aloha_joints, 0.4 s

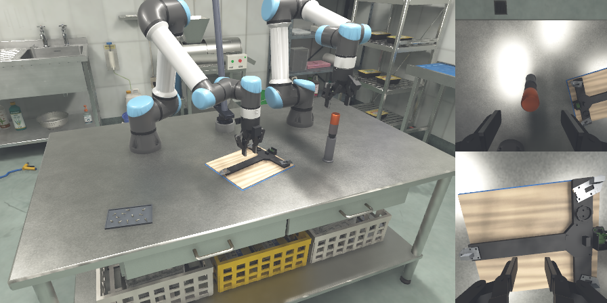R joints 33 13 118 131 89 22, 397 -35 84, 0 1 -100, -19 98 1, 42. L joints -4 -12 113 102 90 -3, 466 311 261, 0 0 -100, 0 -100 0, 85. Camera 1451 -522 700, -82 31 -48, 35 94 0
[-0.062, -0.204, 1.978, 1.778, 1.569, -0.060, 1.00, 0.580, 0.222, 2.054, 2.281, 1.557, 0.384, 0.50]

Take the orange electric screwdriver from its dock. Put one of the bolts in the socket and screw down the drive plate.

[-0.061, -0.204, 1.978, 1.777, 1.571, -0.059, 1.00, 0.392, 0.145, 2.161, 2.309, 1.563, 0.261, 0.58]
